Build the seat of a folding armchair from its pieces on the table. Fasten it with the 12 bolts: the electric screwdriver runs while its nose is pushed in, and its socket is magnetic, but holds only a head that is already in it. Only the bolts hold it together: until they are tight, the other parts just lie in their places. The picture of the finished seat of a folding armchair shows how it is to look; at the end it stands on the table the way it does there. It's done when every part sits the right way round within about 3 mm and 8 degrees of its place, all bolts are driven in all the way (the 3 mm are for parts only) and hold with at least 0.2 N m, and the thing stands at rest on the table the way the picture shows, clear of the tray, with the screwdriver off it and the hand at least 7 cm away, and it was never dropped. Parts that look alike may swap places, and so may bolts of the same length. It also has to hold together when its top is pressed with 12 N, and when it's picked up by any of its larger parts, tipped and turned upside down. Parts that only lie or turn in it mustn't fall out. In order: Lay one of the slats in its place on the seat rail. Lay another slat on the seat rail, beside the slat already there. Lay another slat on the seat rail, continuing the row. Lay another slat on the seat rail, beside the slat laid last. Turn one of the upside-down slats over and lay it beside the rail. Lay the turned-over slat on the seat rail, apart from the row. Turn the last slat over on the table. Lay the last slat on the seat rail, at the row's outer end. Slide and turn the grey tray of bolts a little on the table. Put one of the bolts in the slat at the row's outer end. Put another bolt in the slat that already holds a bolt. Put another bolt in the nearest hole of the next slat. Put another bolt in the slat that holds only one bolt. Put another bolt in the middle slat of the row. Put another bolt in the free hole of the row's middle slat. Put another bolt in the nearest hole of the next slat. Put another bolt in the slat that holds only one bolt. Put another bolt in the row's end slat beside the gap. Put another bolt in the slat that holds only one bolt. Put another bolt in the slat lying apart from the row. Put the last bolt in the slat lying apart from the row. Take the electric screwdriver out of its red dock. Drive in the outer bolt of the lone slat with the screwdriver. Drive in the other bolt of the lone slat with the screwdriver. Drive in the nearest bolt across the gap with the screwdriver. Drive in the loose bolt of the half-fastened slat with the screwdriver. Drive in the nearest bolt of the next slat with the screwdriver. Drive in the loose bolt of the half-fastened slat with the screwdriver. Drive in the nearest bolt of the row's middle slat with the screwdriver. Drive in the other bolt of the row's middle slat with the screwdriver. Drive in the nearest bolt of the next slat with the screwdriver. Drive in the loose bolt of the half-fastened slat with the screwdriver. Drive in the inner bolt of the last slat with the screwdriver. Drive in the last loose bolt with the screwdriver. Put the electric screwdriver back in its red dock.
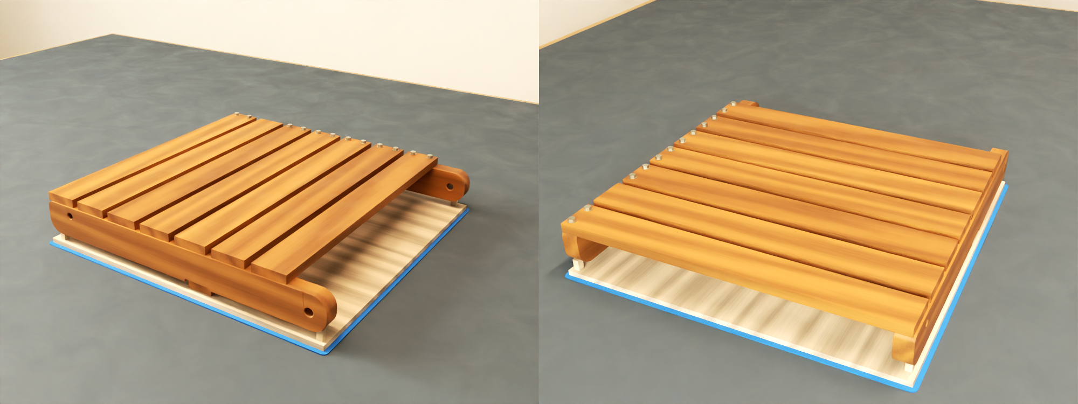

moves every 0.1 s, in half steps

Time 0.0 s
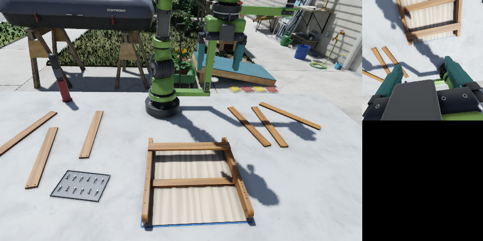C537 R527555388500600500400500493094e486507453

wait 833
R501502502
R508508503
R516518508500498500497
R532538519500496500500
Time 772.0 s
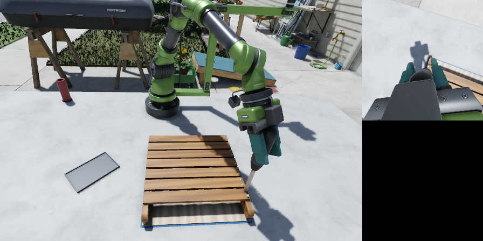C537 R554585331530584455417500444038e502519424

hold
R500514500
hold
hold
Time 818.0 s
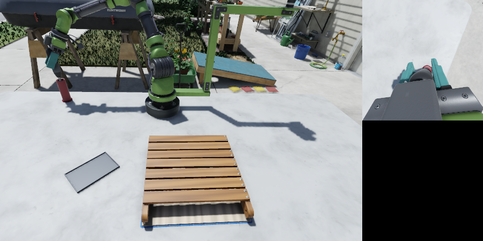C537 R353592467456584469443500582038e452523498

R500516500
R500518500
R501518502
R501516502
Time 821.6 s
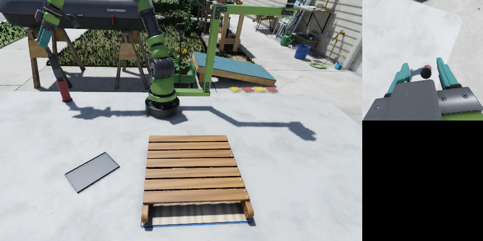C537 R353568467456584469443500582060e456518492

done
